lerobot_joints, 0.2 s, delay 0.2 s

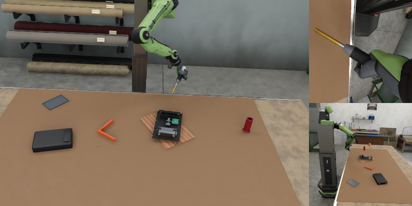R joints -61 51 126 -26 -87, 239 -328 911, 86 -29 -43, -18 61 -77, 0, tips 35 63 103, 19 37 69, 5 37 68, -9 34 62. Torso joints 840. Base. Camera -70 -2013 1953, 4 80 -60, 100 -1 4
{"j1.pos": -60.7, "j2.pos": 51.4, "j3.pos": 126.0, "j4.pos": -25.8, "j5.pos": -86.9, "grip.pos": 0, "thumb_x.pos": 34.7, "thumb_y.pos": 63.1, "thumb_z.pos": 103.1, "index_x.pos": 19.5, "index_y.pos": 37.3, "index_z.pos": 68.6, "middle_x.pos": 5.4, "middle_y.pos": 37.1, "middle_z.pos": 67.6, "ring_x.pos": -9.3, "ring_y.pos": 34.0, "ring_z.pos": 61.6, "t1.pos": 840.1, "forward.pos": 0.0, "left.pos": 0.0, "turn_left.pos": 0.0}

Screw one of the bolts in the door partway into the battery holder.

{"j1.pos": -61.8, "j2.pos": 54.3, "j3.pos": 125.1, "j4.pos": -33.2, "j5.pos": -98.9, "grip.pos": 0, "thumb_x.pos": 34.1, "thumb_y.pos": 64.7, "thumb_z.pos": 102.4, "index_x.pos": 20.8, "index_y.pos": 44.7, "index_z.pos": 57.6, "middle_x.pos": 5.9, "middle_y.pos": 44.9, "middle_z.pos": 56.8, "ring_x.pos": -10.7, "ring_y.pos": 44.1, "ring_z.pos": 53.7, "t1.pos": 838.2, "forward.pos": 0.0, "left.pos": 0.0, "turn_left.pos": 0.0}
